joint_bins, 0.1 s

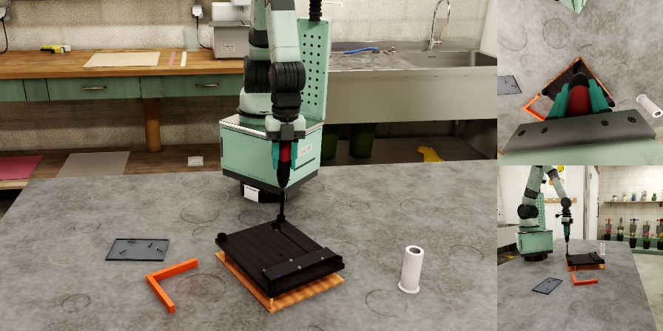R joints -41 16 8 139 -6 25 12, 210 200 222, 1 0 -100, -67 74 -1, 34. Camera 1141 840 712, -71 -58 -40, -63 78 0

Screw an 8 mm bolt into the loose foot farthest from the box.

128 129 128 128 128 127 128 0
